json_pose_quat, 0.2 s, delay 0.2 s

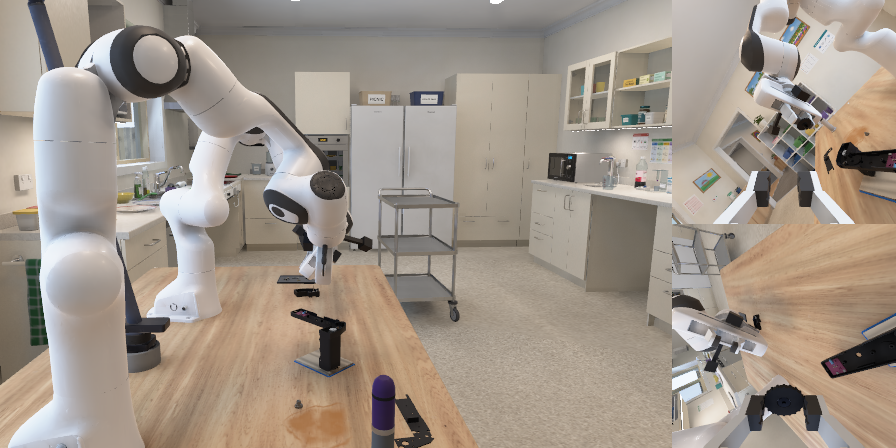R 453 40 252, 0 73 -68, -8 -68 -73, 33. L 455 215 241, 0 -94 33, -59 -27 -76, 22. Camera 425 -1117 524, 5 99 -16, 100 -5 0
{"right": {"position": [0.453, 0.040, 0.252], "rotation": [0.399, -0.916, 0.039, 0.015], "gripper": 0.033}, "left": {"position": [0.455, 0.215, 0.241], "rotation": [0.254, 0.182, -0.547, 0.776], "gripper": 0.022}}

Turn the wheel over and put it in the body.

{"right": {"position": [0.444, 0.038, 0.220], "rotation": [0.226, -0.963, -0.143, -0.034], "gripper": 0.025}, "left": {"position": [0.456, 0.226, 0.243], "rotation": [0.256, 0.178, -0.546, 0.778]}}
